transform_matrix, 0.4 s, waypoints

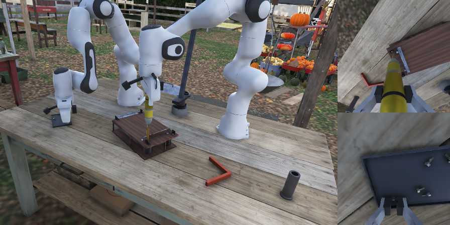R 490 -455 17, 0 0 -100, -67 -74 0, 9. L 510 70 281, -1 2 -100, -72 -69 -1, 34. Camera 1263 511 648, -82 -38 -43, -45 89 8
right matrix: 0.740 -0.673 0.001 0.490 -0.673 -0.740 0.001 -0.455 0.000 -0.001 -1.000 0.017; gripper: 0.009
left matrix: 0.694 -0.720 -0.006 0.510 -0.720 -0.694 0.016 0.070 -0.016 -0.006 -1.000 0.281; gripper: 0.034

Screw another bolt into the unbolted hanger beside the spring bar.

right gripper: 0.000
left matrix: 0.697 -0.717 -0.006 0.510 -0.717 -0.697 0.016 0.070 -0.016 -0.007 -1.000 0.284; gripper: 0.000
